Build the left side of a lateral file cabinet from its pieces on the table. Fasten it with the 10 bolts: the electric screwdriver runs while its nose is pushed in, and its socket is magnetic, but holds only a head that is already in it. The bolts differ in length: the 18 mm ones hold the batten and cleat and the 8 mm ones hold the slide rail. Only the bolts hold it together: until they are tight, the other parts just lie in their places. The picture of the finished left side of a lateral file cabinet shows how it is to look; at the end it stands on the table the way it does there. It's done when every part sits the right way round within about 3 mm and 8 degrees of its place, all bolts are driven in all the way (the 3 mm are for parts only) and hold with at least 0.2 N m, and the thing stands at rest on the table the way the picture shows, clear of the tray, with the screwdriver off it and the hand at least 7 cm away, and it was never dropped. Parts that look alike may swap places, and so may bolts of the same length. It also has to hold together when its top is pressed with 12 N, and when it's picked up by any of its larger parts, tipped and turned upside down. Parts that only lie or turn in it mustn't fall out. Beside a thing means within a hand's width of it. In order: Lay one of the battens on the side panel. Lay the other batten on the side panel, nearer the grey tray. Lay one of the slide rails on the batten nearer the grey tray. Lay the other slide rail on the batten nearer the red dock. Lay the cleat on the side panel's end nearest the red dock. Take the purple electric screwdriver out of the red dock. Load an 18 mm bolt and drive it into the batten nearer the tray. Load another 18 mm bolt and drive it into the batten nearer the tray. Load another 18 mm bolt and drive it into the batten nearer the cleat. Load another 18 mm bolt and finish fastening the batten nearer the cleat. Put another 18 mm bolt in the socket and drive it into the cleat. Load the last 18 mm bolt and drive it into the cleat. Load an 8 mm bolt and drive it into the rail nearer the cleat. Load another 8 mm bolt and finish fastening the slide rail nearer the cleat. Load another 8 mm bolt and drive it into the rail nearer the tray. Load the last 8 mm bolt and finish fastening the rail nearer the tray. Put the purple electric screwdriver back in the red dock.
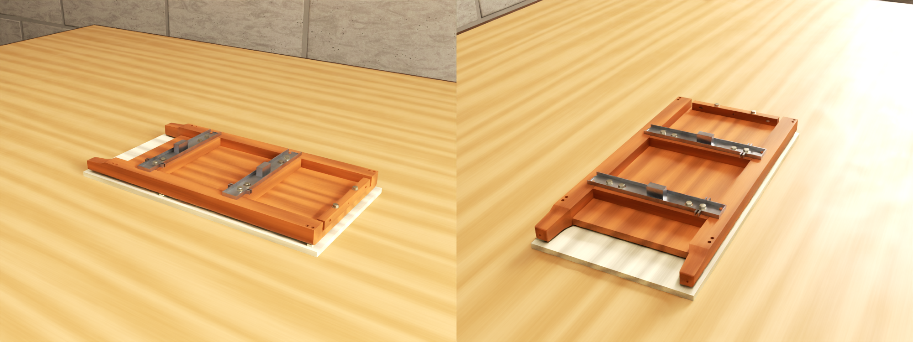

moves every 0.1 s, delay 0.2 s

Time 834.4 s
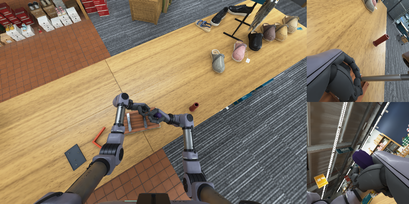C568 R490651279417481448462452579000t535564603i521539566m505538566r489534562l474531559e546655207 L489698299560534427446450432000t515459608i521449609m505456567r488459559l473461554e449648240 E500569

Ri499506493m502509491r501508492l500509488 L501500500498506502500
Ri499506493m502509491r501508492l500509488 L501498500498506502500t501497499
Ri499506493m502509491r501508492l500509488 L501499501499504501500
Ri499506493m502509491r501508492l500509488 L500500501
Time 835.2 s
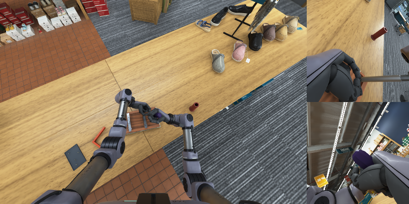C569 R490651279417480448462452579000t535564603i521539566m505538566r489534562l474531559e546655207 L489699299551532420441446440000t515459608i521449609m505456567r488459559l473461554e451644247 E500569

Ri499506493m502509491r501508492l500509488
Ri499506493m502509491r502508492l500509488
Ri499506493m502509491r502508492l500509488
Ri499506493m502509491r502508492l500509488
Ri499506493m502509492r502508492l500509488
Ri499506493m502509492r502508492l500509488
Ri499506493m502509491r502508492l500509488
Ri499506493m502509491r502508492l500509488
Ri499506493m502509491r502508492l500509488
Ri499506493m502509491r502508492l500509488 L499500500502495499500
Ri499506493m502509491r502508492l500509488 L499500499504488497500t502496499
Ri499506493m502509491r502508492l500509487 L498501497505485495500
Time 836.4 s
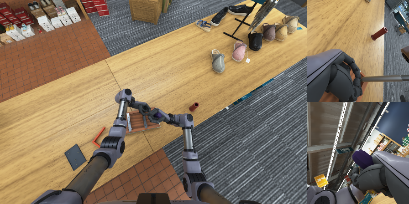C568 R490651279417480448462452579000t535564603i521539566m505538566r489534562l474531559e546655207 L489699299551532420441446440000t515459608i521449609m505456567r488459559l473461554e451644247 E500569

Ri499506493m502509491r502508492l500509487 L498501498505484494500
Ri499506493m502509491r502508492l500509488 L498500500505483495500
Ri499506493m502509492r502508492l500509488 L499500499505484495500i500504497
Ri499506493m502509492r502508492l500509488 L499501498505484495500
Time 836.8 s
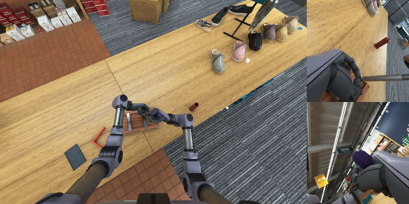C569 R492649278417481448462452579000t535564603i521539566m505538566r489534562l474531559e547653207 L491697299567534434451454426000t515458608i521449609m505456567r488459559l473461554e449648235 E500569

Ri499506493m502509492r502508492l500509488 L499501498505484495500
Ri499506493m502509491r502508492l500509488 L499500498505484495500
Ri499506493m502509491r502508492l500509488 L499500498505484495500
Ri499506493m502509491r502508492l500509488 L499501498505483494500
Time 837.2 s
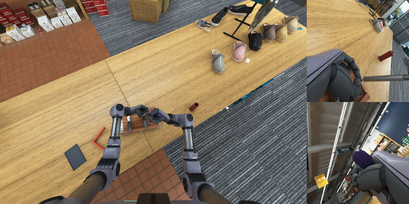C568 R490651279417481448462452579000t535564603i521539566m505538566r489534562l474531559e546655207 L489699300583533456468463413000t515458608i521449609m505456567r488459559l473461554e445654221 E500569

Ri499506493m502509491r502508492l500509488 L500501498506483494500
Ri499506493m502509491r502508492l500509488 L500501498506484495500
Ri499506493m502509492r502508492l500509488 L500501499505484495500
Ri499506493m502509492r502508492l500509488 L500501499505483495500
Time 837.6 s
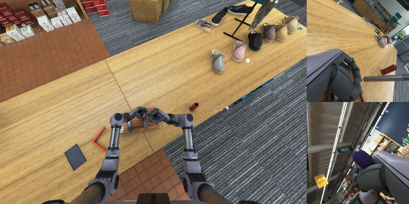C569 R492649278417481448462452579000t535564603i521539566m505538566r489534562l474531559e547653207 L491697300593529479487472405000t515458608i521449609m505456567r488459559l473461554e446654209 E500569

Ri499506493m502509492r502508492l500509488 L499501498505484495500
Ri499506493m502509491r502508492l500509488 L500501497505484495500
Ri499506493m502509491r502508492l500509488 L501501498505484495500
Ri499506493m502509491r502508492l500509488 L502501498506484495500
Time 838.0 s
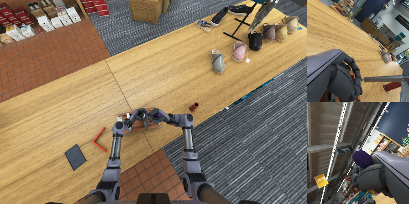C568 R490651279417481448462452579000t535564603i521539566m505538566r489534562l474531559e546655207 L489699300597523505510480403000t515458608i521449609m505456567r488459559l473461554e447655198 E500569

Ri499506493m502509491r502508492l500509488 L501501498505484495500t501497498i500504498
Ri499506493m502509492r502508492l500509488 L500501499503489497500t501496498i500504498
Ri499506493m502509492r502508492l500509488 Li500505497m500500498r500499499l500499499
Ri499506493m502509492r502508492l500509488 Lt501495497r500499498l500499498
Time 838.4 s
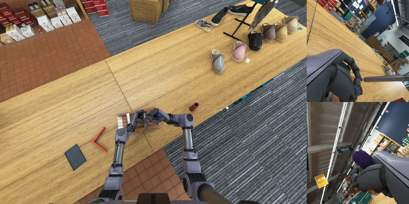C569 R490651279417480448462452579000t535564603i521539566m505538566r489534562l474531559e546655207 L489699301594514530531486406000t515458608i521450609m505456567r488459559l473461554e451654190 E500569

Ri499506493m502509491r502508492l500509488 Lt501494497i499506497m500500497r500499498
Ri499506493m502509491r502508492l500509488 Lm500499498r500499498l500499498
Ri499506493m502509491r502508492l500509488 Lm500499498
Ri499506493m502509491r502508492l500509488
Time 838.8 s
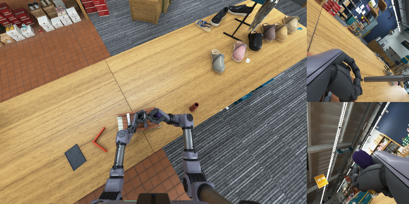C568 R490651279417480448462452579000t535564603i521539566m505538566r489534562l474531559e546655207 L489699301593513533535486407000t515458608i521450609m505456565r488458558l472461553e452653189 E500569

Ri499506493m502509492r502508492l500509488 L500501500
Ri499506493m502509492r502508492l500509488 L500501500500499499500
Ri499506493m502509492r502508492l500509488
Ri499506493m502509491r502508492l500509488 L500500500500500500500
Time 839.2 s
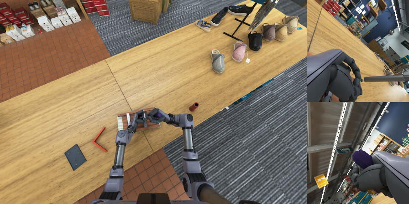C568 R490651279417480448462452579000t535564603i521539566m505538566r489534562l474531559e546655207 L489699301594513533535486407000t514458608i521451609m505455563r488457557l472460551e452653189 E500569

Ri499506493m502509491r502508492l500509488
Ri499506493m502509491r502508492l500509488
Ri499506493m502509491r502508492l500509488 Lm500500501
Ri499506493m502509491r502508492l500509488
Ri499506493m502509492r502508492l500509488
Ri499506493m502509492r502508492l500509488
Ri499506493m502509492r502508492l500509488
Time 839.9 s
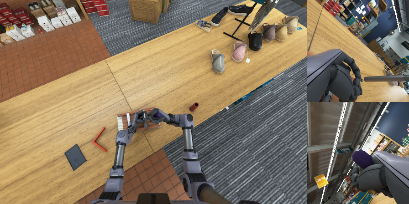C569 R490651279417480448462452579000t535564603i521539566m505538566r489534562l474531559e546655207 L489699301593513533535486407000t514458608i521451609m505455564r488457557l472460551e452653189 E500569

Ri499506493m502509491r502508492l500509488
Ri499506493m502509491r502508492l500509488
Ri499506493m502509491r502508492l500509488
Ri499506493m502509491r502508492l500509488
Ri499506493m502509492r502508492l500510488
Ri499506493m502509492r502508492l500510488
Ri499506493m502509492r502508492l500510488
Ri499506493m502509491r502508492l500509488
Ri499506493m502509491r502508491l500509488
Ri499506493m502509491r502508491l500510488
Ri499506493m502509491r502508492l500510488
Ri499506493m502509492r502508492l500510488
Ri499506493m502509492r502508492l500510488
Ri499506493m502509492r502508492l500510488
Ri499506493m502509491r502508492l500510488
Ri499506493m502509491r502508492l500510488
Ri499506493m502509491r502508492l500510488
Ri499506493m502509492r502508492l500510488 L499500500
Ri499506493m502509492r502508492l500510488 L490500498
Ri499506493m502509492r502508492l500510488 L477500496
Ri499506493m502509491r502508492l500510488 L466500493
Ri499506493m502509491r502508492l500510488 L461500491
Ri499506493m502509491r502508492l500510488 L459499489
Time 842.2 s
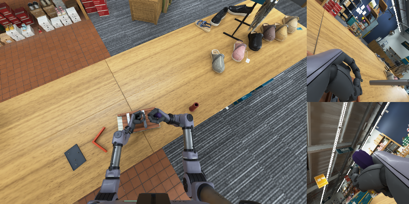C568 R490651279417481448462452579000t535564603i521539566m505538566r489534562l474531559e546655207 L482699299593513533535486407000t514458608i521451609m505455564r488457557l472460551e447654188 E500569

Ri499506493m502509491r502508492l500510488 L459498489
Ri499507493m502509492r502508492l500510488 L460498489
Ri499507493m502509492r502508492l500510489 L460498488
Ri499506493m502509492r502508492l500510489 L459499487
